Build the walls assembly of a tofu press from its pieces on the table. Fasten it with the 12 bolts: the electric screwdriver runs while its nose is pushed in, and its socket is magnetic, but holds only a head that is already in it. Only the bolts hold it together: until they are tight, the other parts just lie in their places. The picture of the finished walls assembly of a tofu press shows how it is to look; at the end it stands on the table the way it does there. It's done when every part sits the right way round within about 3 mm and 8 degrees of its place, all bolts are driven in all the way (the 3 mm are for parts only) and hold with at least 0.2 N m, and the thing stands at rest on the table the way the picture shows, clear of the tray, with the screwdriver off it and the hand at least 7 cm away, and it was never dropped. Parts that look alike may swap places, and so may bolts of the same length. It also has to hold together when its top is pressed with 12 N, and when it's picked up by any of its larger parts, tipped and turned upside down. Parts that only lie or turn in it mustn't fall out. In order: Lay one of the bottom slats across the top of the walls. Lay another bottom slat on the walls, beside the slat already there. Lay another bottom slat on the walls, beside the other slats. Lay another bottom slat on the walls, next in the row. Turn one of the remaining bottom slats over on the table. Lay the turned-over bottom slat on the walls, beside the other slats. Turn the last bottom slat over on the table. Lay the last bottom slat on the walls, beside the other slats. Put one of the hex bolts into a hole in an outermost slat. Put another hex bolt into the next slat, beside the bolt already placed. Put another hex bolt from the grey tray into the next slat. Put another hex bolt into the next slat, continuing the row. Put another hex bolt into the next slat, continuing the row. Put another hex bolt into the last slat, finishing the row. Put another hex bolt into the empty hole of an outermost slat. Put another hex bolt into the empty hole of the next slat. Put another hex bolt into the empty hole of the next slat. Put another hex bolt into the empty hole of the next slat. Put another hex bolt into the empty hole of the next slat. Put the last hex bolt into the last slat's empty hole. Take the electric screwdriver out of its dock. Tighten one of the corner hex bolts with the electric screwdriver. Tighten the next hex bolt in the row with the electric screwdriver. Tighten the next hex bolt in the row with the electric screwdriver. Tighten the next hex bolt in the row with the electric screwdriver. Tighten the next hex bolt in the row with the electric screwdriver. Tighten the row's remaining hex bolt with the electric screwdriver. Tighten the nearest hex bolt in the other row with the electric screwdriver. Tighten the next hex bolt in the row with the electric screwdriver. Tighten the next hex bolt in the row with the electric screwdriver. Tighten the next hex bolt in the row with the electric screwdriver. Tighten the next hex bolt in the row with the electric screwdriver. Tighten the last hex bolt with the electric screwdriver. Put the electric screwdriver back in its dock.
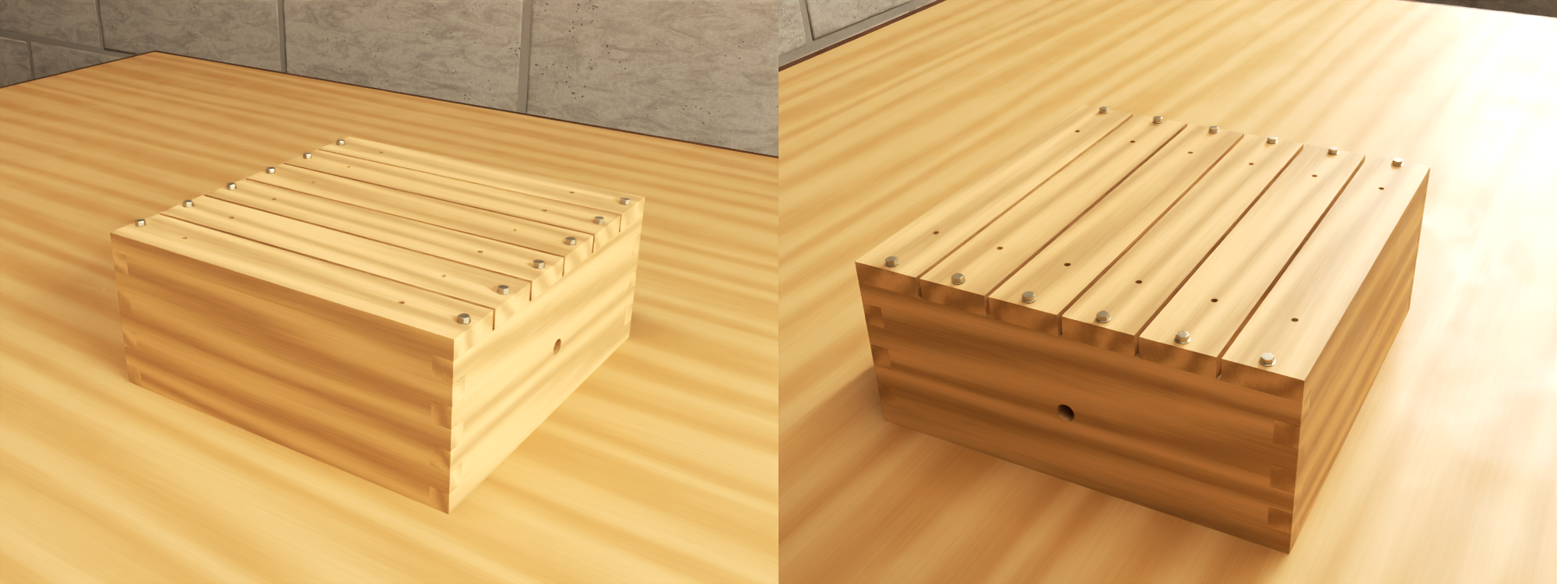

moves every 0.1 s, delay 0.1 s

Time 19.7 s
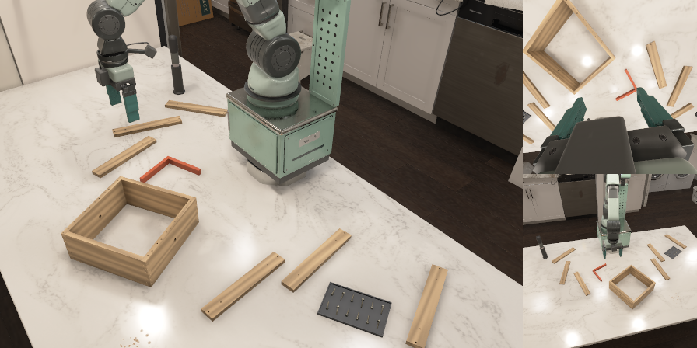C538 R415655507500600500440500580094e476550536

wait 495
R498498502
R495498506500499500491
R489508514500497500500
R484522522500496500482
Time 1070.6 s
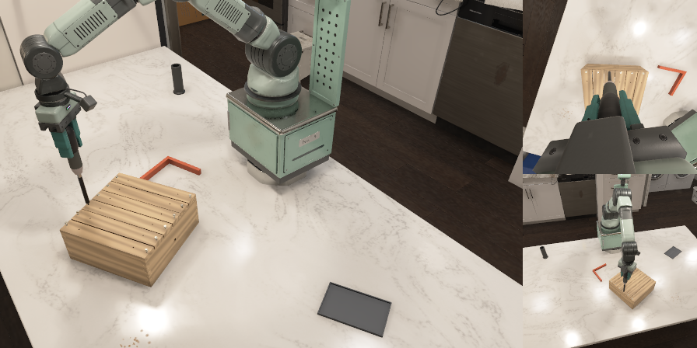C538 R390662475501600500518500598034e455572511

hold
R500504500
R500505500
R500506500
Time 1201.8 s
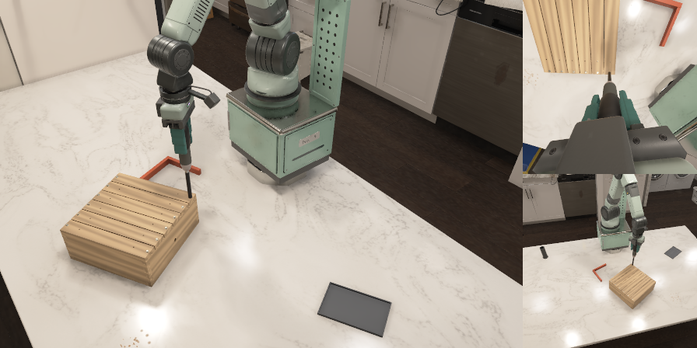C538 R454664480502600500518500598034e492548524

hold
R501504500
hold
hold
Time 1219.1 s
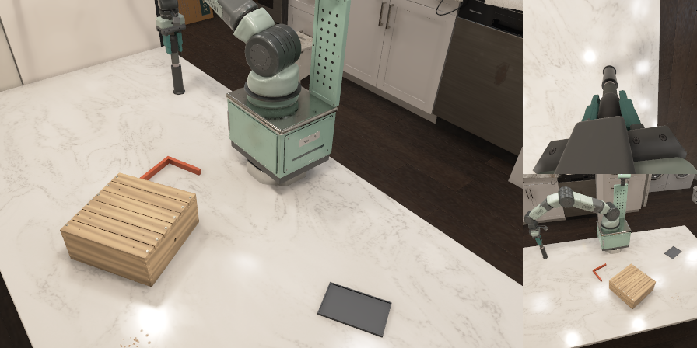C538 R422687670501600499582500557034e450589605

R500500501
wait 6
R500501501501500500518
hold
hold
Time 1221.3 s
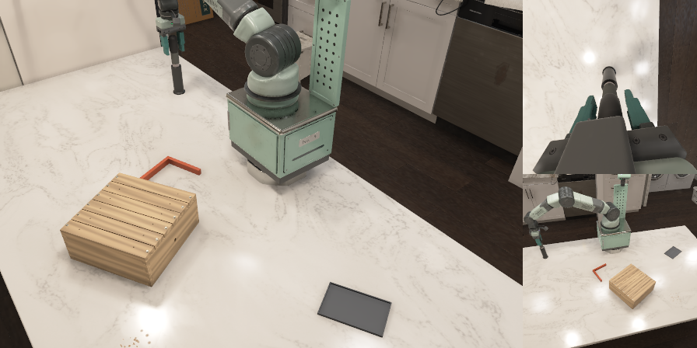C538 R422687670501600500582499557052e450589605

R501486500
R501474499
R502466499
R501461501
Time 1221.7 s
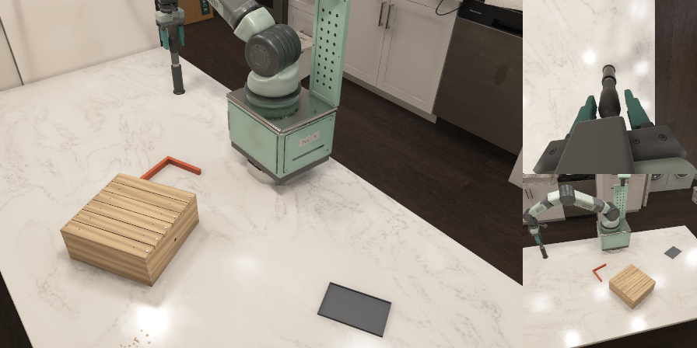C538 R422679670501600500582500557052e451586603

R499462503
R499470502
R500480500
R500490499
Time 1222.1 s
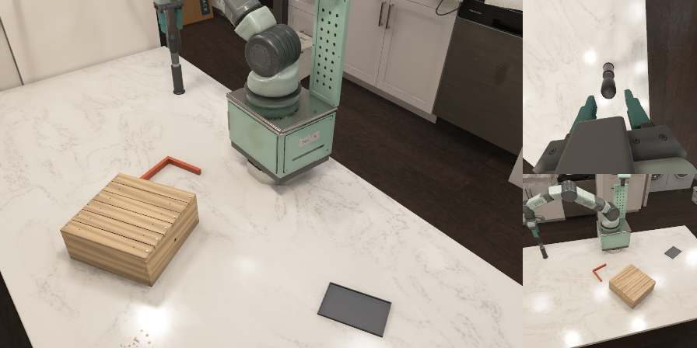C538 R422665670501600500582499557052e454580601

hold
hold
hold
hold
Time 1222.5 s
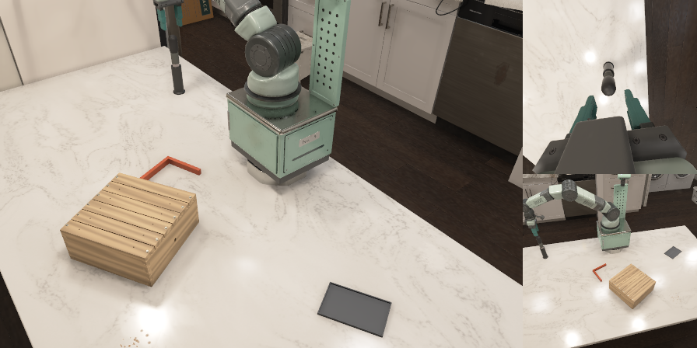C538 R422663670501600500582499557052e455579600

hold
hold
hold
hold
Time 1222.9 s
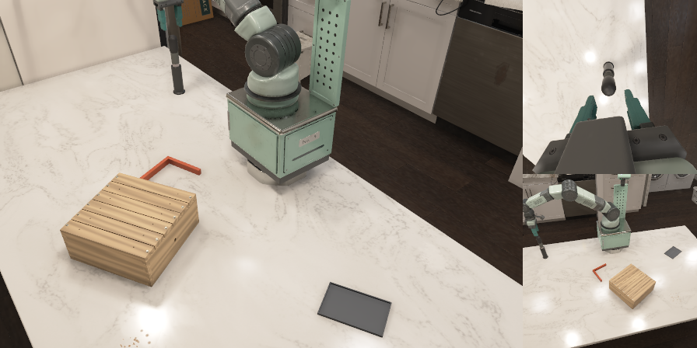C538 R422663670501600500582500557052e455579600

hold
hold
hold
hold
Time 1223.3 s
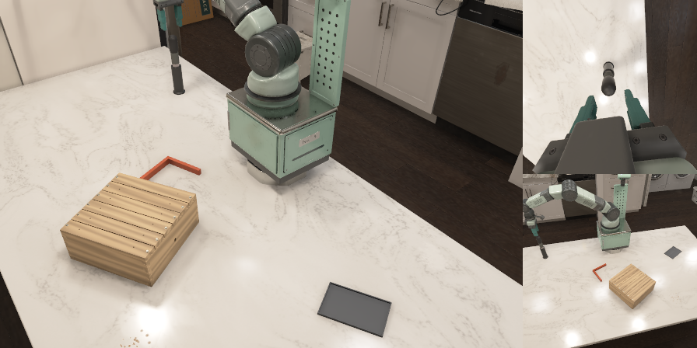C538 R422663670501600500582500557052e455579600

done
